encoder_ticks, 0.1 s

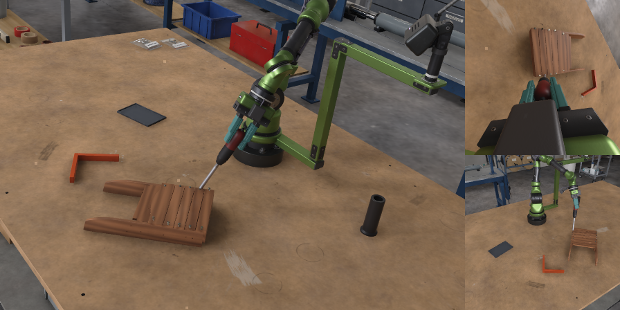R joints 23 -24 58 128 -12 49 -33, 280 186 978, 49 -4 -87, 72 -55 43, 31. Camera 1159 1131 1696, -59 -63 -51, -77 62 11
2306,1780,2705,3504,1917,2606,1676,31

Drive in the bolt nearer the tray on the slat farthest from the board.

2288,1782,2676,3483,1915,2641,1649,0
